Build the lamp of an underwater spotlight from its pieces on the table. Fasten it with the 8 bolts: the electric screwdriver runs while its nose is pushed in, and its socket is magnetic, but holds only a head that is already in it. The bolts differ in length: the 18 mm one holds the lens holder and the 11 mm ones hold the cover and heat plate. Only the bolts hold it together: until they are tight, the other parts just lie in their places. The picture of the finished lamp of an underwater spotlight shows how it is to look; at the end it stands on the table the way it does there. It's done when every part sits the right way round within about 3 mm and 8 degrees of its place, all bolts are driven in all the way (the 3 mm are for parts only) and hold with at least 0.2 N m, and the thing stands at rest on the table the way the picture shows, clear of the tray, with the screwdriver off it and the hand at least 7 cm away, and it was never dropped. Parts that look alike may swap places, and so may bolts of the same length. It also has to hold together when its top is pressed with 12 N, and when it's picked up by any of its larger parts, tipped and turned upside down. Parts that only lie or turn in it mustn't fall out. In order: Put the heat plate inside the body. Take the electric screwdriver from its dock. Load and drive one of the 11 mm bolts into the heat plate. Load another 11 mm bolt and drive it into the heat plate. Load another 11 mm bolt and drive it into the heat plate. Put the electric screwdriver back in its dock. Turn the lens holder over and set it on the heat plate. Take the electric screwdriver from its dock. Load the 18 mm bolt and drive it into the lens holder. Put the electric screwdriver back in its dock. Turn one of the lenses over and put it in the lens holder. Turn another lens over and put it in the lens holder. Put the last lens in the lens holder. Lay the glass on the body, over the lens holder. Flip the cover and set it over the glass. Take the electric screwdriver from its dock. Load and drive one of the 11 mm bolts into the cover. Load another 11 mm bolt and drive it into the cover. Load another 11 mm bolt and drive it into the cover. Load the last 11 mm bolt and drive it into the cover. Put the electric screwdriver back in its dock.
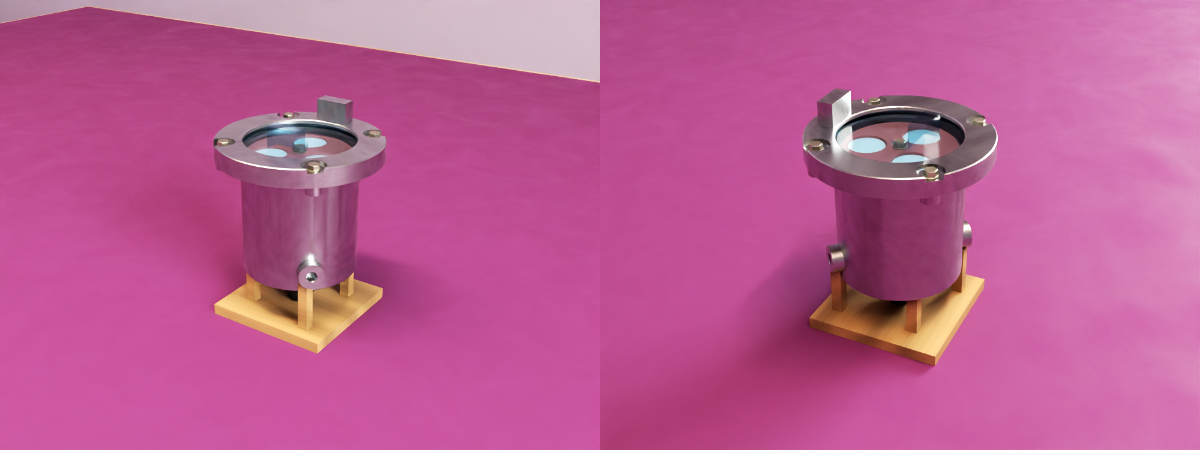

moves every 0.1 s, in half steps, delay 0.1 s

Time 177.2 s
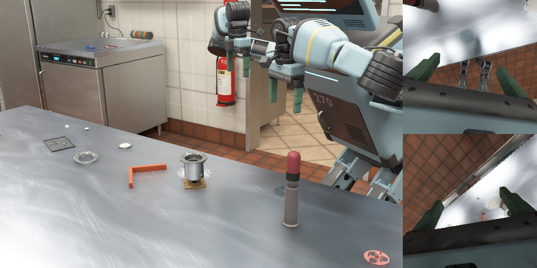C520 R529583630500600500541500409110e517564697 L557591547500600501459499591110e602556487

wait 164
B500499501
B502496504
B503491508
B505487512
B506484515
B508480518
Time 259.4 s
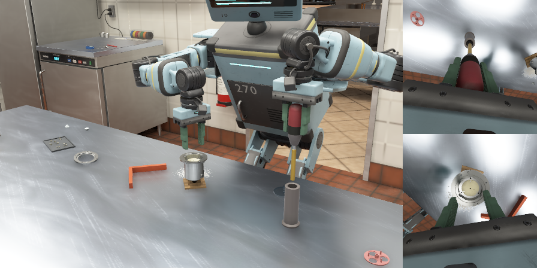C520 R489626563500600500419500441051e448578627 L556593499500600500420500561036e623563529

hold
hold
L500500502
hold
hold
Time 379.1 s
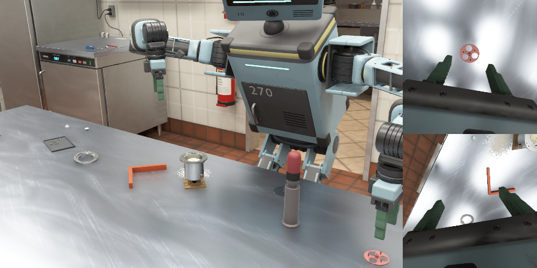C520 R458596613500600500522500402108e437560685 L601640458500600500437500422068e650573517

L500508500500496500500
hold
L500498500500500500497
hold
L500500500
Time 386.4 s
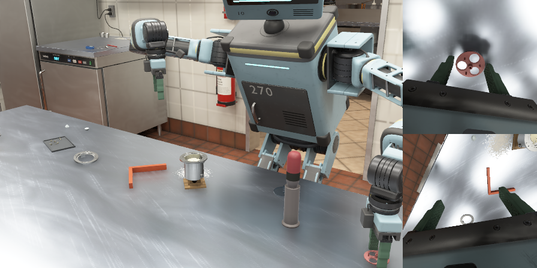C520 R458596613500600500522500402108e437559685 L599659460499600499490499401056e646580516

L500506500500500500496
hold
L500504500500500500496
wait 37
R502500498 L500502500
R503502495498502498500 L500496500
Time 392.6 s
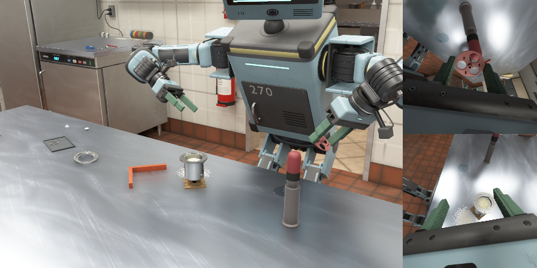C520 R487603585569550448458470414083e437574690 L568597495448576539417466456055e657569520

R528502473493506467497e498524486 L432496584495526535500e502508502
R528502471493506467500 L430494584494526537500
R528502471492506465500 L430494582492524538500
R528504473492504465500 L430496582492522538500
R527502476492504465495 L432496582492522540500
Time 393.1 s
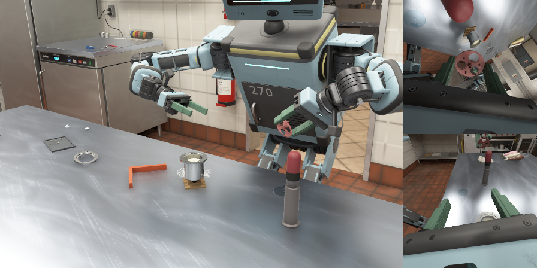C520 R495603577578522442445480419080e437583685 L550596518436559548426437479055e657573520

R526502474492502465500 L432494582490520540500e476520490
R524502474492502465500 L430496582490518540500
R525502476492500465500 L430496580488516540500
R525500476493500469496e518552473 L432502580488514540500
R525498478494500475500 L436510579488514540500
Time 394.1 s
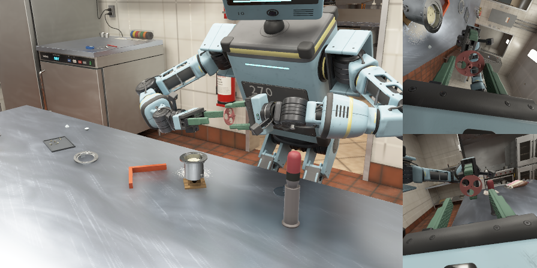C520 R508603565578479441440500420071e443608672 L516600558422521559482402511055e636592515

R507498495 L482508513
R506500497 L491504506
hold
hold
L500500500
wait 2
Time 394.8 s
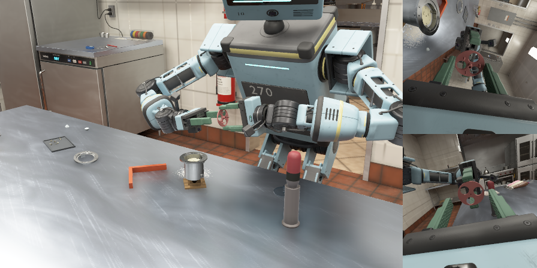C520 R509603564578479441440500420071e444609670 L513602561422520560484402511055e631595515

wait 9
R502500498
R505498493
R510498488502498502500
R514498486
R514496488
R511498492
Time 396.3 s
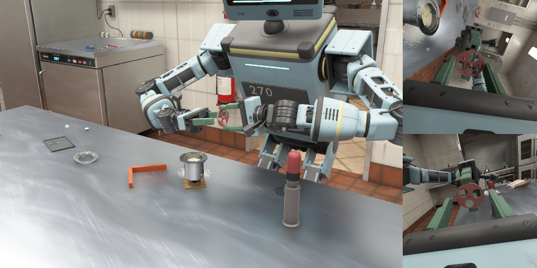C520 R512602561579480442441501419071e444609667 L513602561422520560484402511055e631595515

R507498495
R505500495
hold
hold
hold
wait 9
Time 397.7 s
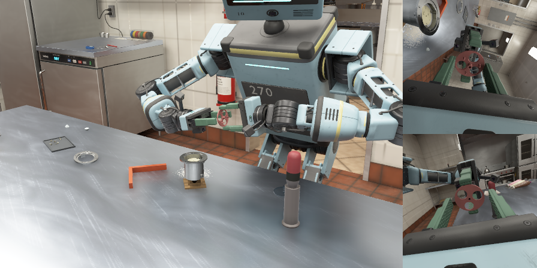C520 R513602560579480442441501420071e444610665 L513602561422520560484402511055e631595515

hold
hold
R500500502
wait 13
R500500500502500500496
hold
R498500500500500500496
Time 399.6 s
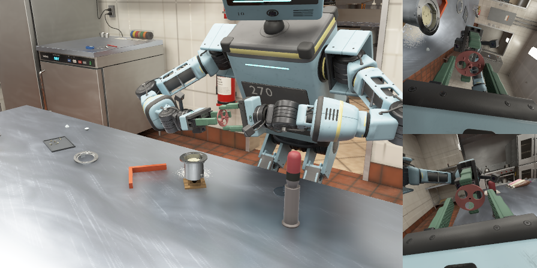C520 R513602561579480442441501420067e444610665 L513602561422520560484402511055e631595515

hold
R500500500500500500496
hold
R500500500500500500496
hold
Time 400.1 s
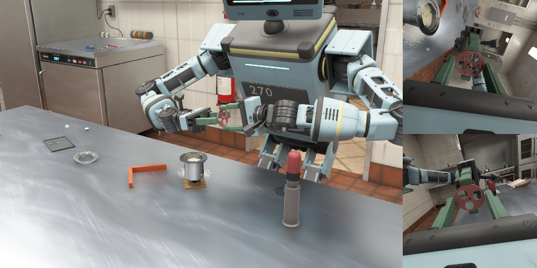C520 R513602561579480442441501420056e444609665 L513602561422520560484402511055e631595515

R500500500500500500496
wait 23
L500500500500500500514
L500500500500500500513
hold
hold
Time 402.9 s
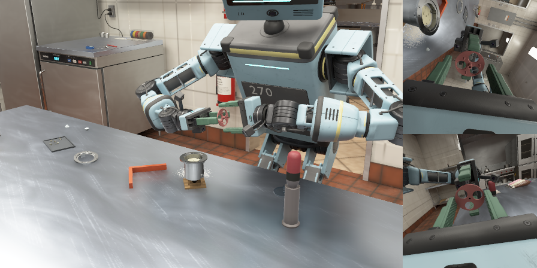C520 R513602561579480442441501420055e444609665 L513602561422520560484402511068e631595515

hold
L504500497
L509498494
L515496490
L520496485
R500502500503500504500 L527494480500500498500
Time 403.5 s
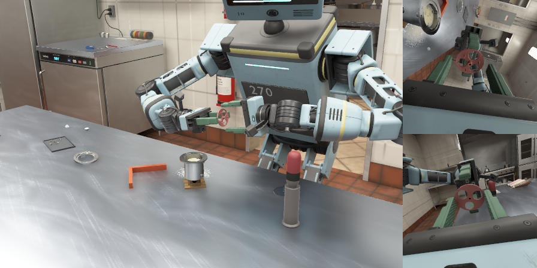C520 R513602561579480442441501420055e444609665 L515601559422520560484402512068e633595515

R498506500507498507500 L534494474499500494500
R494512499517498516500 L538496474498498486500
R489518498524500525500 L542496473495496479500
R484522499532500533500 L546498472493496471500e534440499
R482526499538500536500e473388482 L550500470492494463500
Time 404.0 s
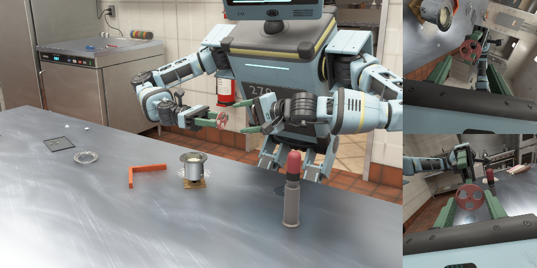C520 R512605560581500441441504419055e440600664 L525600552424531557471405514068e643589516

R480526499540500538500e482390477 L552500468492492461500
R478528499541502540500e489390471 L554500467489492459500
R478526499539504540500 L553500465489490459500
R476524500539504540500 L553500465488488459500
R474524502539504540500 L554500467488488461500
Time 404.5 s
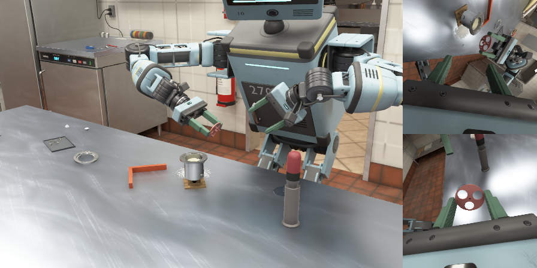C520 R506613560571549449437511423055e436570658 L540600543437562547437424517068e650574517

R472524502539506542500 L554498467488486461500
R472522502539506542500 L554496467486486462500
R472520502537506541500 L554494467486486462500
R472520504537506541500e546442442 L555494465484484464500
R472520504535508543500e542466443 L556496467484484464500
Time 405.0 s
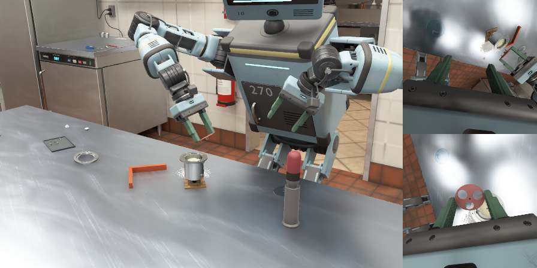C520 R498619561542586471429511431055e445541643 L555599534459586531413453514068e653567518

R472518502535508543500e539480439 L556494469482482464500
R472518502533508541500e537492439 L556494467483482466500
R476520502528506536500e534502446 L554494467481482469500
R482528503521504529500 L552498468481484469500
R490532502513504518500 L542494471484486474500
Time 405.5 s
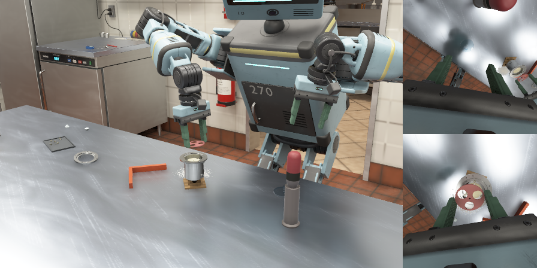C520 R491625562505600497421503438055e456537627 L570598525485598511401485503068e653562519

R496534503505502507500 L533494477487488480500
R498528502502500502500 L524496484490492485500e498486500
R500516502e499506494 L513498492493496491500
L506500497
R501506504
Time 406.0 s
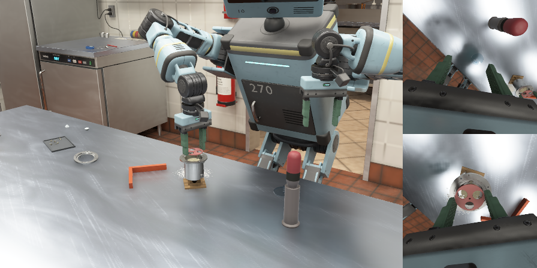C520 R490631562499600502420501439055e459538621 L577597520499600500400499496068e653559519

R500496498
L500500500
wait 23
R498502502
R498504502
R496508503
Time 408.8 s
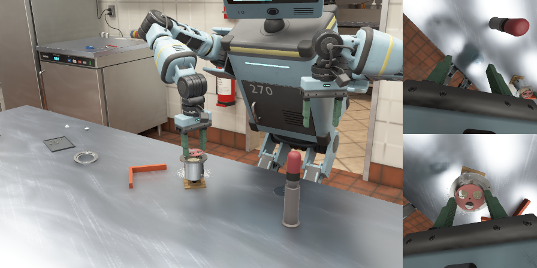C520 R490631563499600502421501439055e459539621 L577597520499600500400499496068e653560519

R496512501500498498500
R498512500
R498510500
R500508500
R500506500
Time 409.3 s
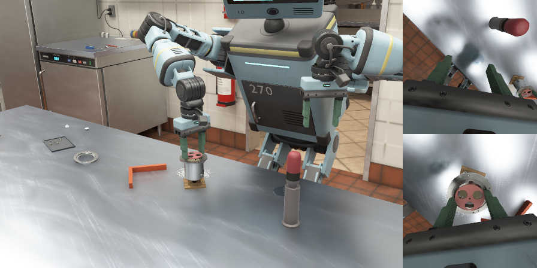C520 R489634563500600502421501439055e458541621 L577597520499600500400499496068e653560519

hold
hold
hold
hold
hold
hold
hold
hold
hold
hold
hold
hold
hold
R500502500
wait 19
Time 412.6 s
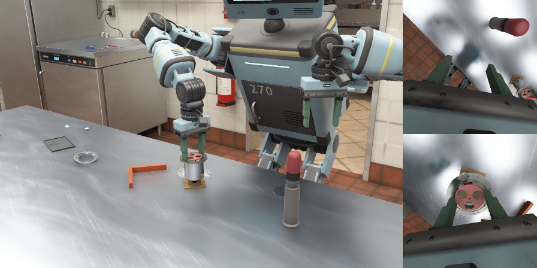C520 R489635563500600501421501439055e458541621 L577597520499600500400499496068e653560519

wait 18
R500500500500500500515
R500500500500500500507
hold
hold
R500496500
R500488500
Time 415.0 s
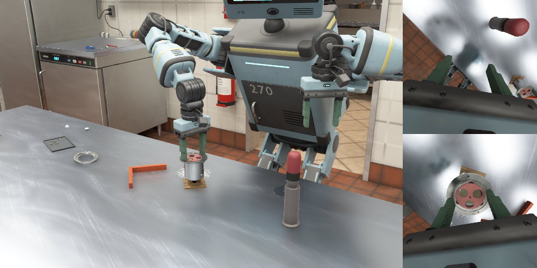C520 R489635563500600501421501439062e458541621 L577597520499600500400499496068e653560519

R500476500
R500462500
R500460500
R500470500
R500484500
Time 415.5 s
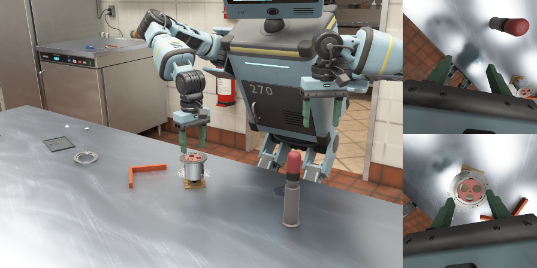C520 R489628563500600501421501439062e458538623 L577597520499600500400499496068e653560519

R500494498
hold
R500500500
hold
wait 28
L495500495500504500500
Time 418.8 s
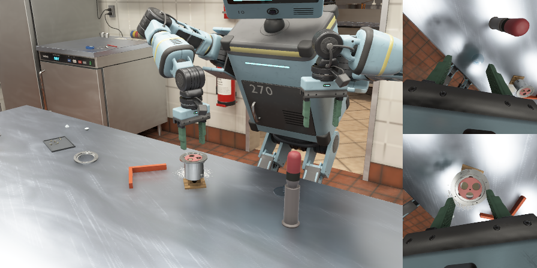C520 R489626563500600501421501439062e458537624 L577597520499600500400499496068e653560519

L486502488500512500503
L471506472500526500500e474494490
L456512454500542500494
L442514442500556500500
L433514436500562500500
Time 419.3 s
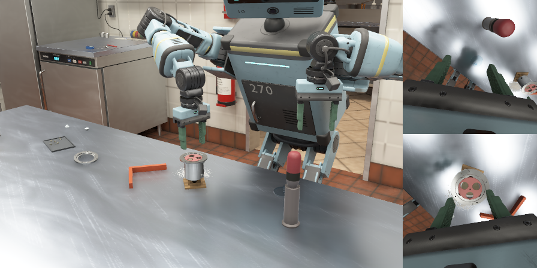C520 R489625563500600501421501439062e458537624 L571598514499600500401499515065e647559517

L438516439500558500500
L451520449498546500500e449502488
L468518467498530500500
L485510482498516502503
L493506493
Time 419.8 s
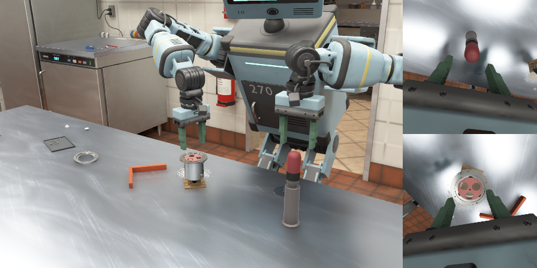C520 R489626563500600502421501439062e458537624 L557603500500600501418500558065e632560512

hold
L500502500500500500496
hold
hold
hold
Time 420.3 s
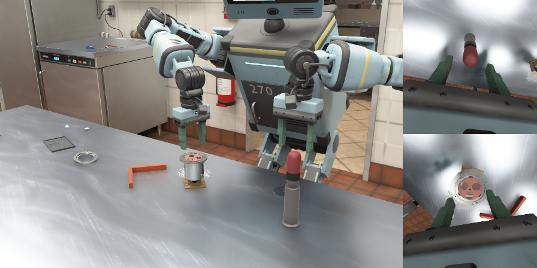C520 R489626563500600502421501439062e458537624 L556604499499600500420499560064e632561512

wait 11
L500506500
L500516500500500500503
L500532500
L498546500500500500492
L500560500
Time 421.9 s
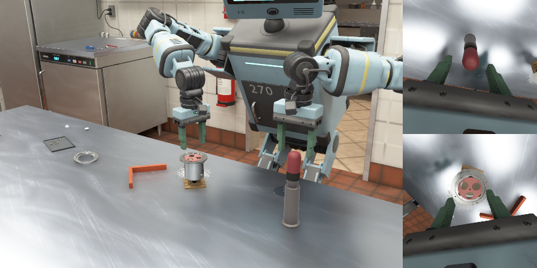C520 R489626563500600501421501439062e458537624 L556609499499600500420499560067e632563512

L502568500500500500494
L500560498e502518500
L498546498
L498528500
L500516500
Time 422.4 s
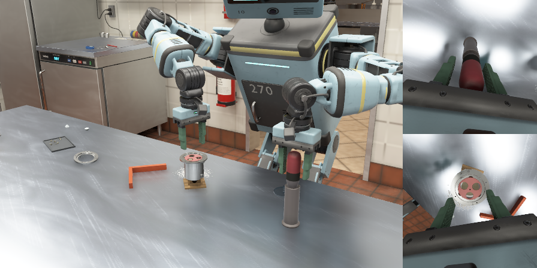C520 R489626563500600501421501439062e458537624 L556624499499600501420499560054e633568512

hold
hold
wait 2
L500500500500500500473
hold
hold
